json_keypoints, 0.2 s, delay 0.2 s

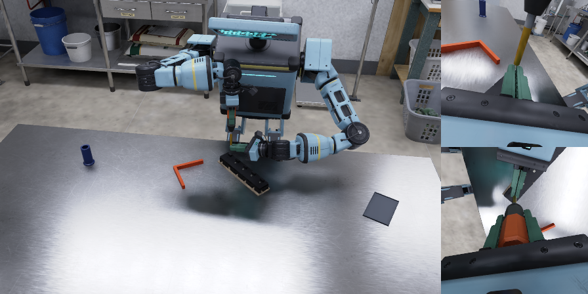R 339 -77 235, 1 1 -100, 98 18 1, 33. L 343 -65 94, -24 -94 -23, -97 25 0, 2. Base. Camera 1673 74 1133, -78 -11 -61, -14 99 0
{"right": {"points": [338.0, -77.7, 355.4, 312.7, -81.5, 235.1, 365.1, -71.9, 235.6]}, "left": {"points": [372.0, 47.7, 121.8, 332.2, -62.6, 94.0, 353.3, -68.1, 94.0]}, "base": [0.0, 0.0, 0.000]}

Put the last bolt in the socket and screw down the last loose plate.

{"right": {"points": [338.6, -76.7, 354.3, 329.8, -74.6, 234.2, 349.3, -80.0, 234.4]}, "left": {"points": [371.5, 47.5, 120.9, 332.2, -62.8, 92.9, 351.8, -67.9, 92.8]}, "base": [0.0, -0.1, 0.000]}
